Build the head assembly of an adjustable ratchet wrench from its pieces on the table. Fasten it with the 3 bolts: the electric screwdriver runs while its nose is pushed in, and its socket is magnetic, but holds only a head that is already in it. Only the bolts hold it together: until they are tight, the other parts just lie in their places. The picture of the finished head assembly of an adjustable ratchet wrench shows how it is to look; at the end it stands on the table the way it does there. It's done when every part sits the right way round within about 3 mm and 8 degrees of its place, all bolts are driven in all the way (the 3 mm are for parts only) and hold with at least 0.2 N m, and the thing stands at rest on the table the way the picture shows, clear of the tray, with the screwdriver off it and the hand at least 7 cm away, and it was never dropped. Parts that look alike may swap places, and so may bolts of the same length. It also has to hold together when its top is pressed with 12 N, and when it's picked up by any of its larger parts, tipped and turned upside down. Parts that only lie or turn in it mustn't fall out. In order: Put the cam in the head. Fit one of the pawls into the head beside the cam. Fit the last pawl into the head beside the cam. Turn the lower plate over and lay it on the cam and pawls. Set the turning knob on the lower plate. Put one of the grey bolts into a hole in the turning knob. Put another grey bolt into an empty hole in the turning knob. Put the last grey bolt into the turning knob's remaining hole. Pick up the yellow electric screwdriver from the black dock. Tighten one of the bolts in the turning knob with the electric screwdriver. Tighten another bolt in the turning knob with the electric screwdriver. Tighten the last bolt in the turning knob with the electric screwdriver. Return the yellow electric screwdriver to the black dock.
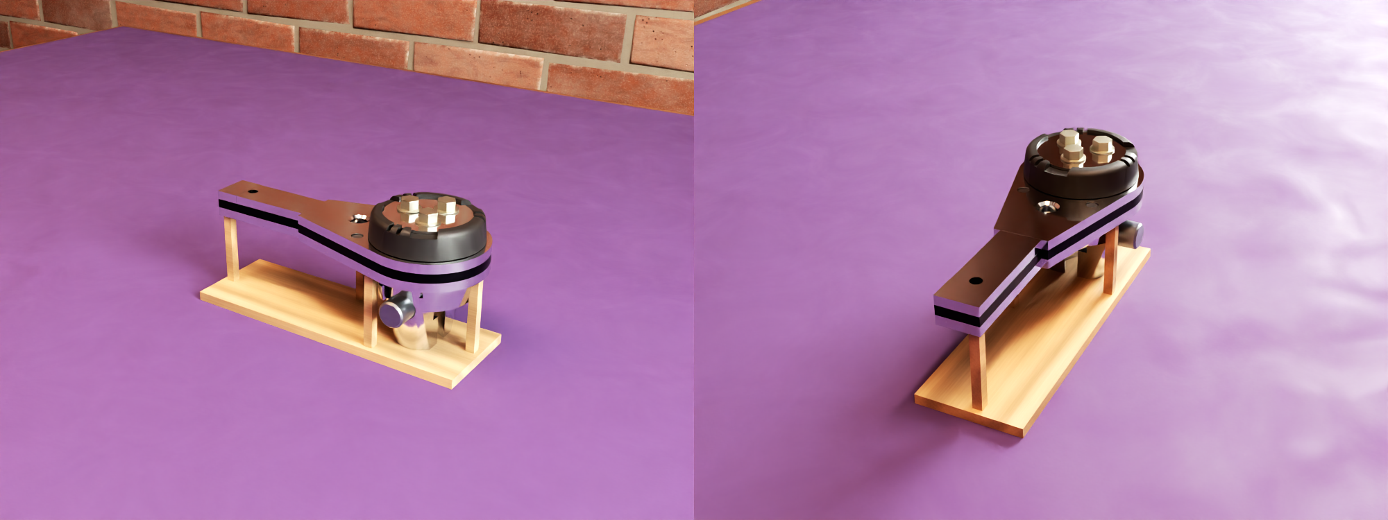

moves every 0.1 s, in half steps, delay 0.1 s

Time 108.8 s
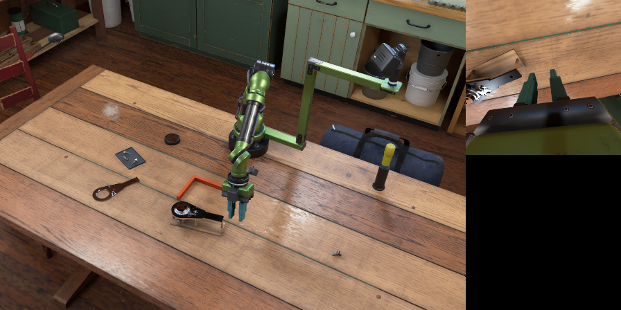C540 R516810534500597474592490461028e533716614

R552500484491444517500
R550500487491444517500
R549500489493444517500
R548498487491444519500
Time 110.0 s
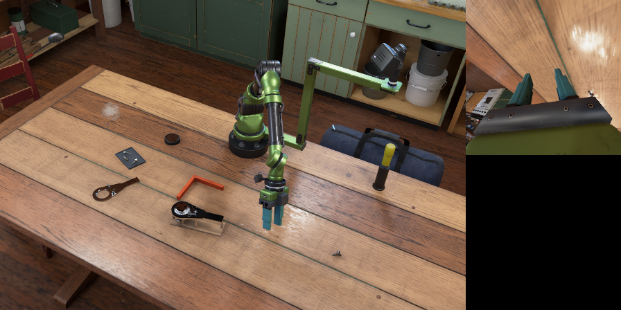C540 R544810527499591458571530563046e539716616

hold
R502500499498498501500
R517502495497480509500
R537504491494458521500
R549506489491448526500
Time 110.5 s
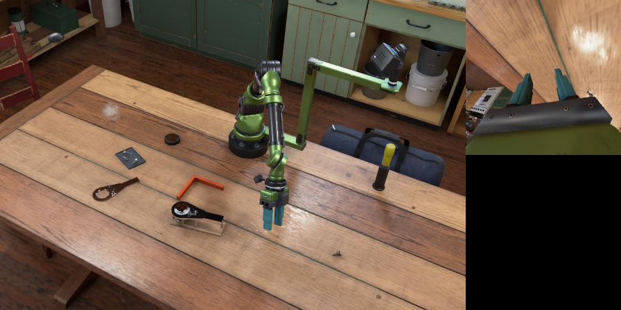C540 R545811526499590457566533567046e539716616

R549506489492446528500
R551506489492448530500
R550504487492448530500
R550506487492448530500
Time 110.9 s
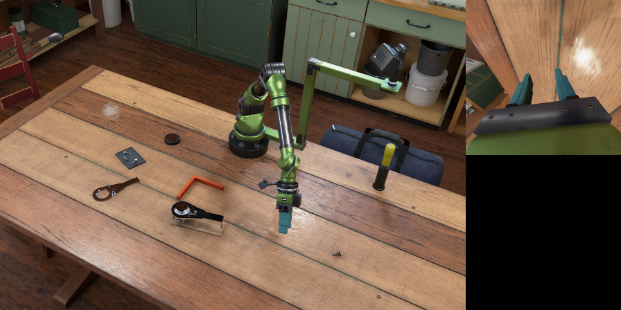C540 R556812524498587451528547584046e543718614

R549508489491450532500
R551508489491450532500
R552504486491450532500
R549504489492452534500e518514490
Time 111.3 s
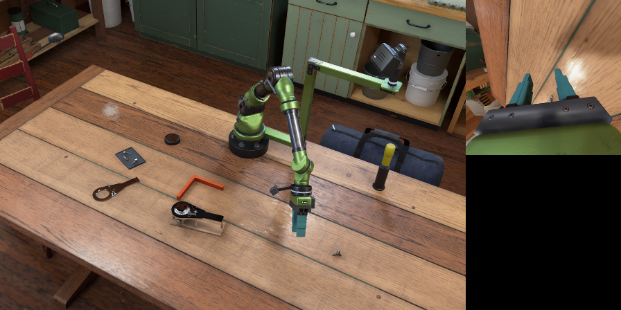C540 R567813521498584445483554582046e549720613

R549504489492452536500e507514488
R550506491492452536500e505516484
R550506491492452536500
R550506491492454536500e512518486
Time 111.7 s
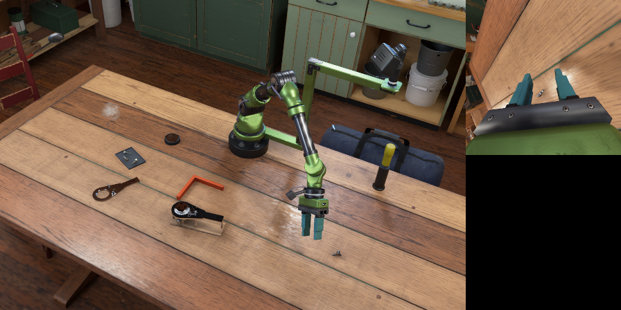C540 R579815519498579439437546562046e553724610

R550504491493454538500e507518483
R547506490493454538500e507522481
R548506487491456538500e511524482
R544510487492460536500e511526480
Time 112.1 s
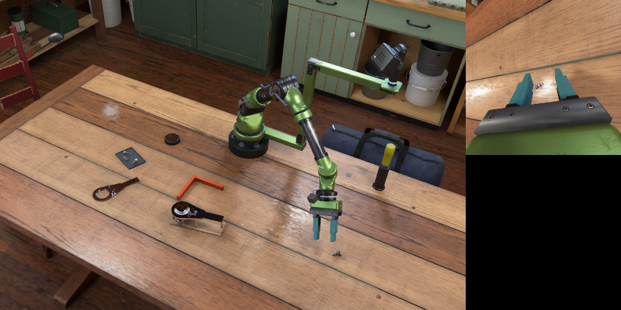C540 R589816517498575434410527533046e554729606

R538512488493464533500
R531514491494470527500e515524487
R527516494496476522500
R515524495498486515500e504524484
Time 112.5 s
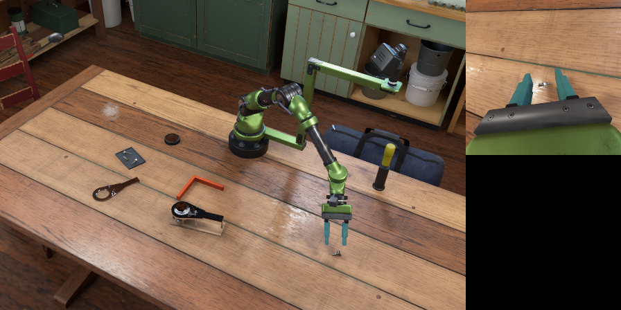C540 R596818515498572430401507510046e557733604

R508528498498492507500
R502520499
R502508499
hold
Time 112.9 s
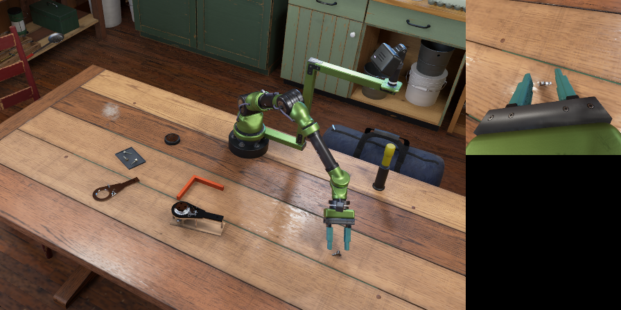C540 R599823514498571429400500503046e558737601

hold
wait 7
R500502500
R502512499
R503526497
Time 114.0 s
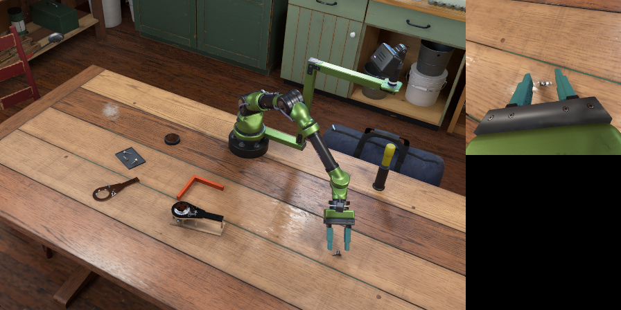C540 R599824514498571429400500503046e558738601

R501532498e502522485
R501532498e492522481
R499522498
R502514499
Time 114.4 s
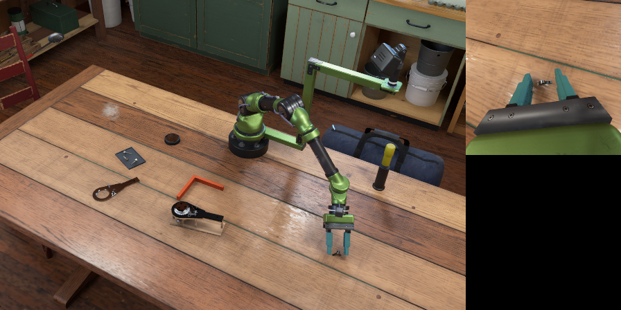C540 R599830513498571429400500503046e558742598

R502506499
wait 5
R500502500
R500500500500500500460
R500500500500500500460
R500500500500500500460
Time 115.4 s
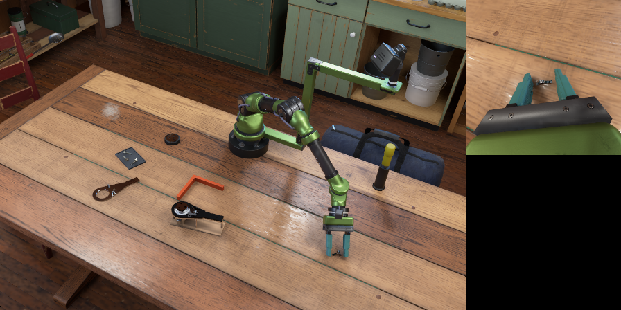C540 R599831513497571429400500503045e558742598

hold
R500500500500500500467
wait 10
R500498500
R498482501
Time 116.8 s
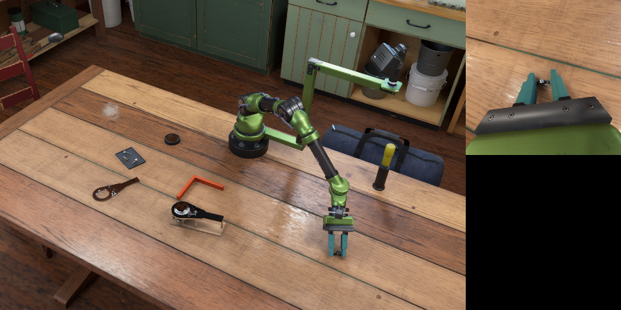C540 R599831513498571429400500503030e558742598

R495466504501500498500
R481460508503504489500
R462464512506510479500
R440472516511518467500
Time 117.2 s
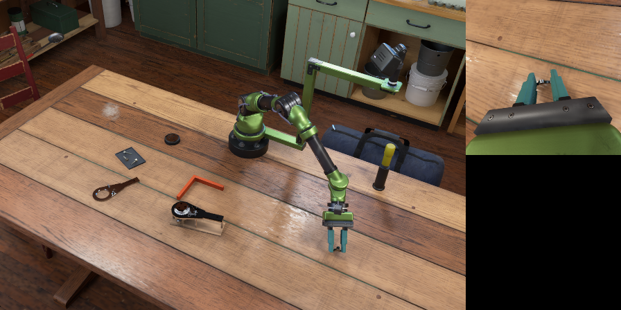C540 R597825514499571430400503505030e555737600

R424480519515524460500
R413484524518526455500
R409486530521528452500
R403488532523530451500
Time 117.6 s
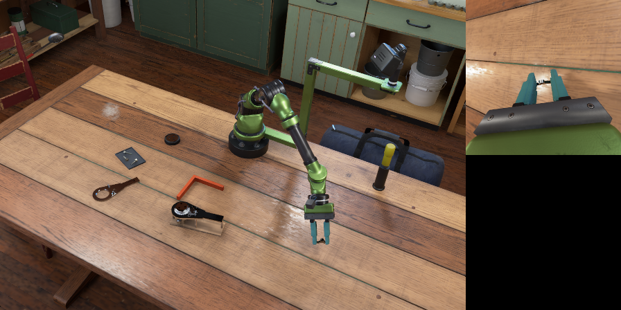C540 R579819519511577437409533525030e535725604

R403488532525532453500
R404488529526532454500
R408486526526530456500
R408486526528530456500
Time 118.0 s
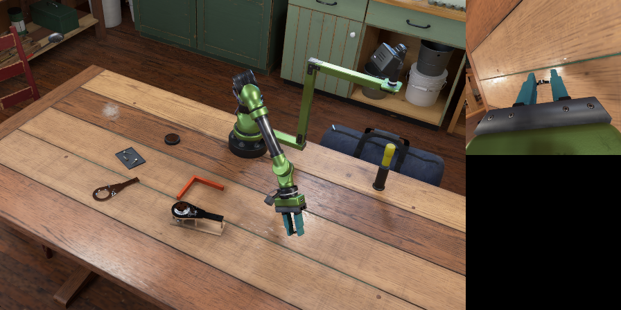C540 R559817526525581447434554552030e507724609

R408486526531532457500
R405484525533532458500
R403482523533530458500e387560549
R403482525536530460500
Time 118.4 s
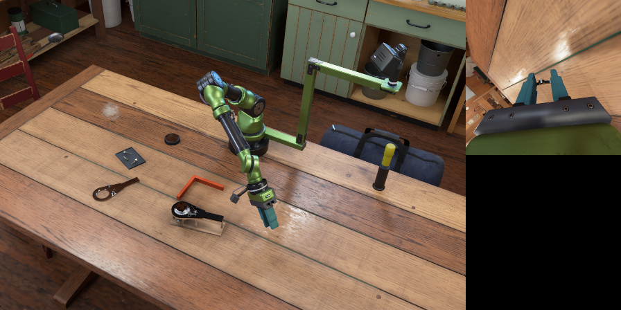C540 R541814531538582457463556574030e486731616

R406486527536530462500
R408488526537530464500
R409488525538530466500
R417488523537526470500
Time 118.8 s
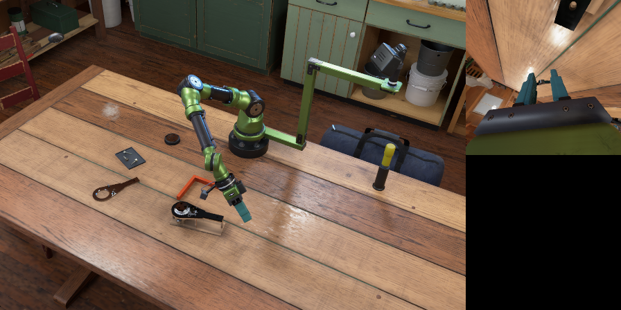C540 R518810537554578469500537593030e468742628

R425490521534522475500
R434492518529518479500
R442496516526516482500
R452502513523514485500
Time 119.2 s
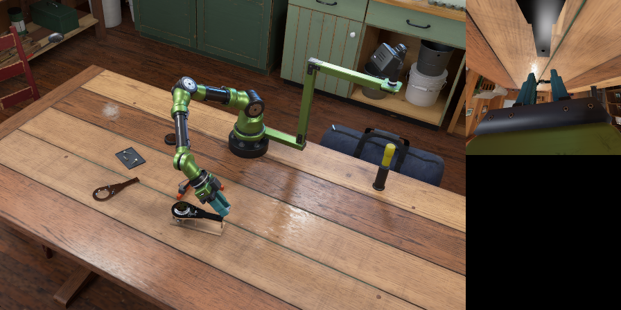C540 R503807541564573478520512597030e465746629

R464508511517510488500
R477516507511506495500
R489522503506504498500
R496518501
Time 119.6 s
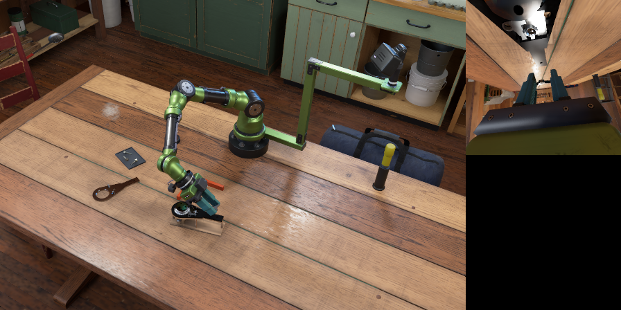C540 R496809544568571481527500596030e464749629

hold
hold
hold
hold
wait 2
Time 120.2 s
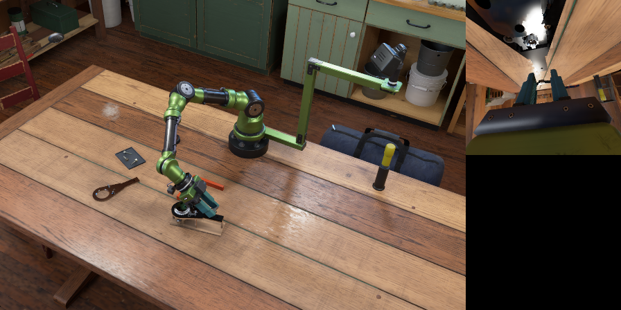C540 R496811544568571481527499596030e464750629

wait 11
R499512498
R499526498
R500530500502502499500
R500528500
R500522500
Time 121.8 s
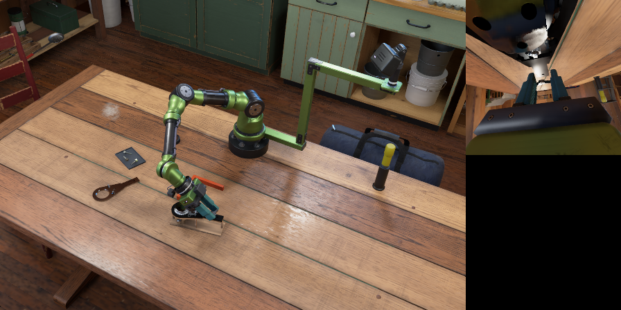C540 R495816543568571481528498596030e463752628

R501516502500500500515
R501508502500500500511
hold
hold
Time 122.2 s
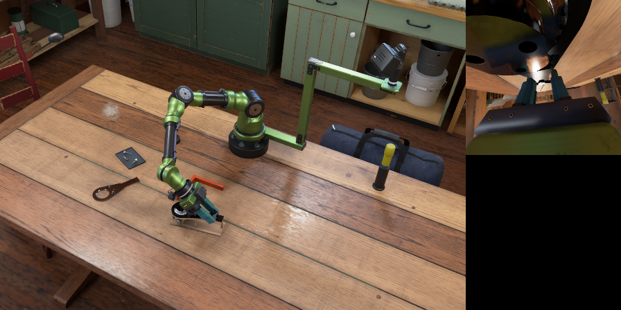C540 R496819544568571481528498596038e463753628

hold
hold
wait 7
R500492500
R500474500502502501500
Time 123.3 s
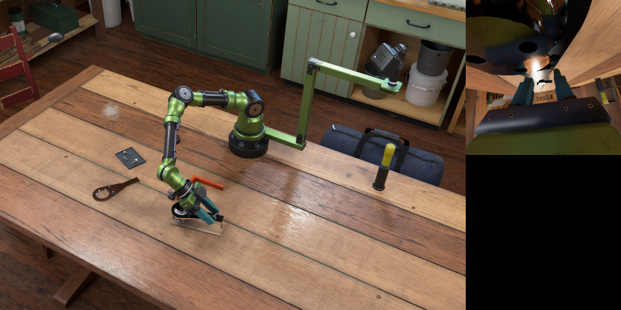C540 R495819544568571481528498596041e463753628

R500460500507508504500e508472506
R500460500521520508500
R499468502531532512500
R501476502536540516500
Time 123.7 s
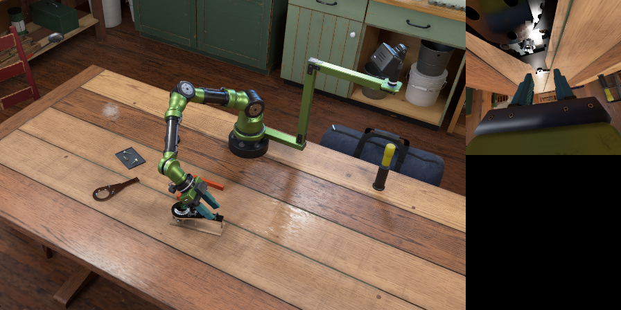C540 R495812544564574482535492593041e465747628

R501482502539544517497
R502486499537544518507
R500490500533546519500
R500494500531548520500
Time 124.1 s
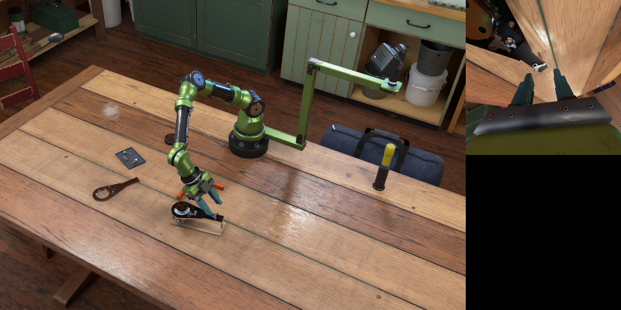C540 R496808544549586486564475573041e475735626

R501496502529550518500
R501500502527550519500
R501506502523552522500
R500510500522552523500
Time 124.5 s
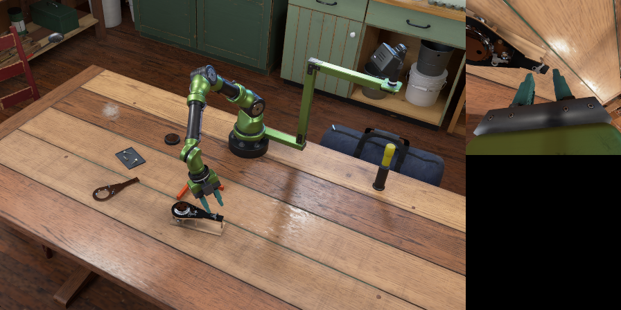C540 R496807544532594491588474539038e485727622

R500512500520552523500
R501512502515550523500
R499510502510544520500
R498510501507538517500
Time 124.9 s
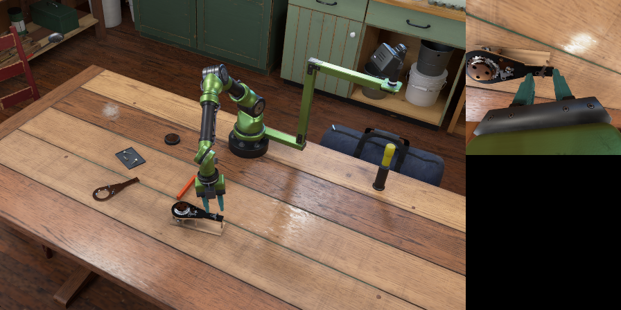C540 R496810544511599497599489495038e497722617

R498510499507532515500
R498512501505522511500
R498510501502514506500e503504495
R500506500501506502500
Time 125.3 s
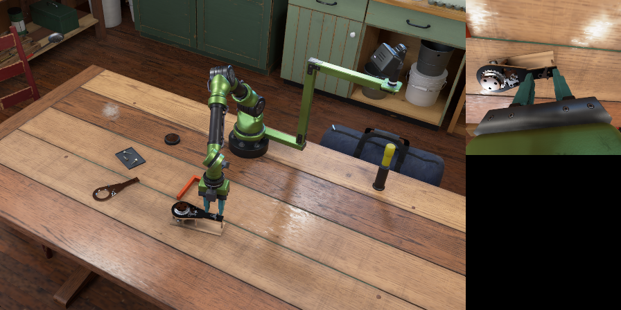C540 R495812544501600500597499474038e500723615

hold
hold
hold
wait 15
R500508500500498500500
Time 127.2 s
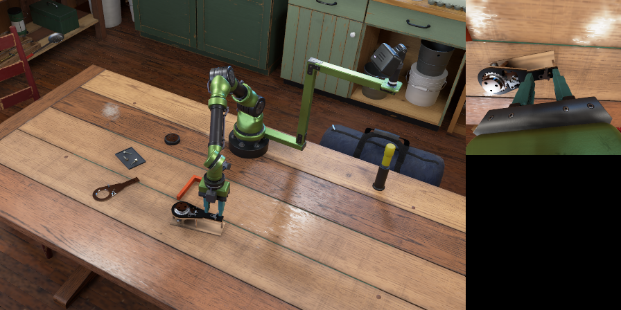C540 R495812544501600500596499473038e500723615

R500516500
R500518500500498500500
R499512498
R499506498
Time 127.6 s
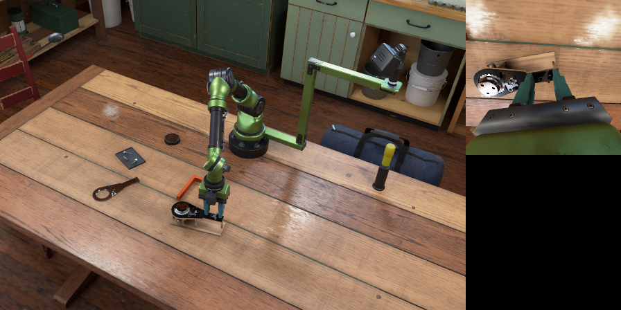C540 R495815544501600500597499474038e499724614

hold
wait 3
R502502499
R502504501500500500462
hold
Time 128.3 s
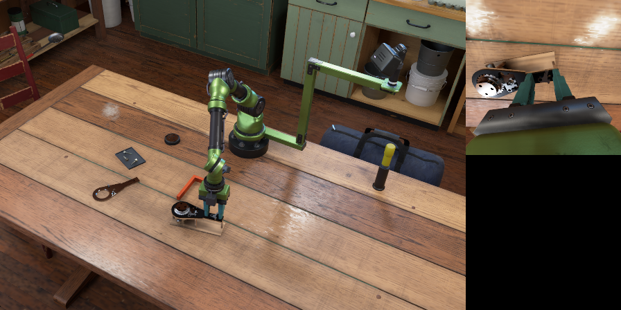C540 R496816544501600500597499474038e499724614

hold
hold
hold
hold
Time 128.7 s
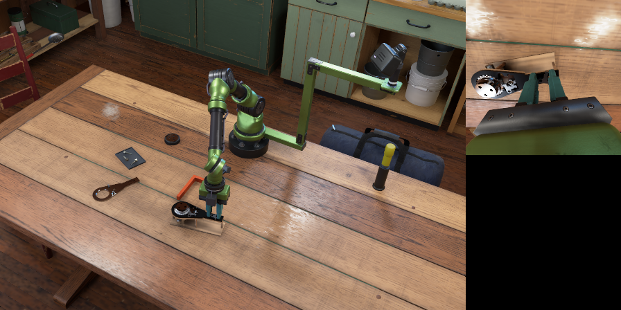C540 R496816544501600500597499474023e499724614

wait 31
R500498500
R498488501500504500500
R494482500498512501500
R488484502498524501500
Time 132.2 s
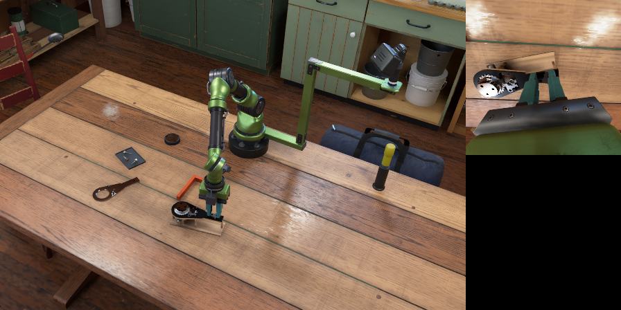C540 R495814544501600499595499470023e500723614

R483488507496534501500
R480490508494544502500
R474494512494550500500
R474496512494554500500
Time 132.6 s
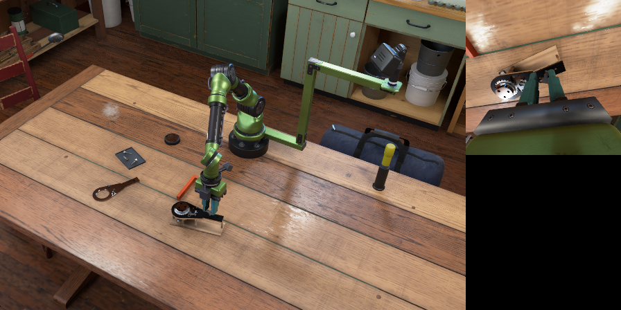C540 R491812545499600496585499447023e501721617

R472494513494556500500
R475494514493554498500
R473494514493554498500
R473496514493554498500
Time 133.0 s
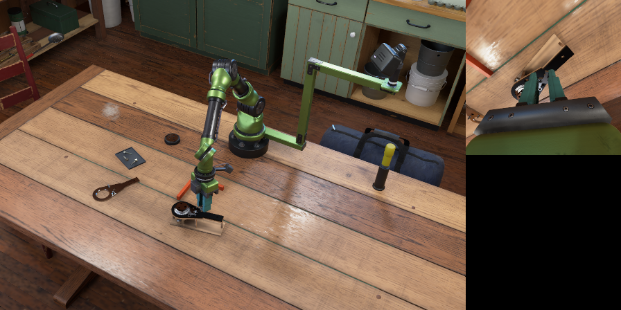C540 R485811549498600491552494415023e502718621

R477498513493550496500
R479500513493546496500e496492514
R478502511495540497500
R483506505495532497500
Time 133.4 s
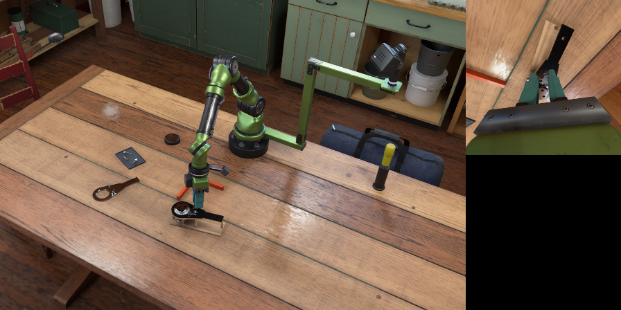C540 R480811551497599488522489403023e502716623

R487512504495526497500
R493520504498516499500
R497522503
R500514500500502500500
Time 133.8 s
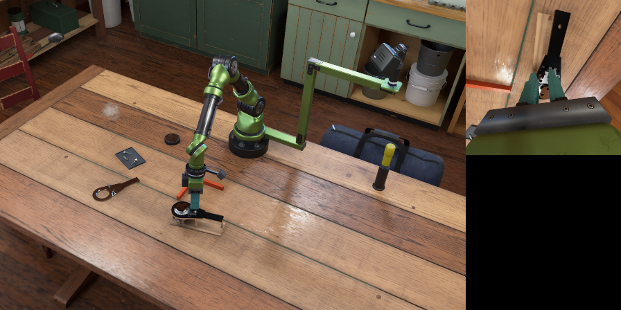C540 R478814552496599486506486401023e502716623

hold
hold
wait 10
R502502499500496500500
R502504501
